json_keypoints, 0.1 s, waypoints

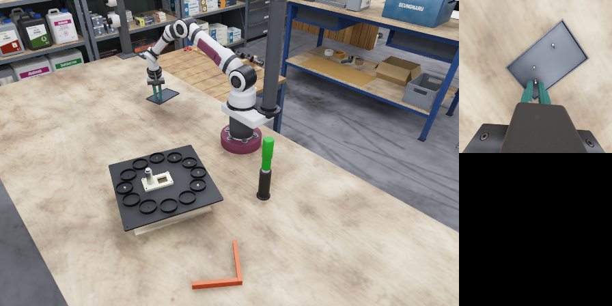R 64 -527 16, -9 -14 -99, -84 54 1, 11. Camera 798 796 810, -54 -58 -61, -74 67 1
{"arm": {"points": [75.0, -510.3, 134.6, 76.8, -535.2, 16.2, 50.7, -518.6, 16.4]}}

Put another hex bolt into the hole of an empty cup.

{"arm": {"points": [74.2, -509.6, 133.5, 75.6, -534.4, 15.2, 52.0, -519.4, 15.1]}}
